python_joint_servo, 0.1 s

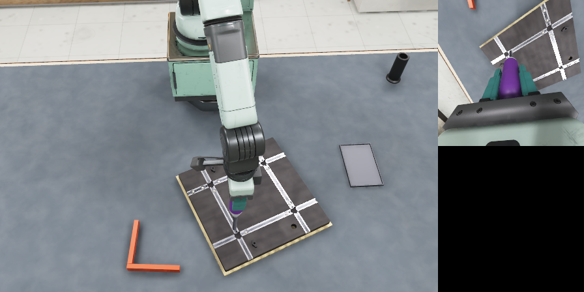R joints -4 43 5 94 -5 43 -81, 518 37 190, -1 0 -100, -100 -4 1, 34. Camera 1001 -31 1071, -58 3 -81, 5 100 0
arm.servo_j([-0.066, 0.743, 0.091, 1.648, -0.091, 0.758, -1.410])
arm.gripper.move(0.034)

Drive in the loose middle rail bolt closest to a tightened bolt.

arm.servo_j([-0.066, 0.743, 0.091, 1.649, -0.091, 0.752, -1.409])
arm.gripper.move(0.025)
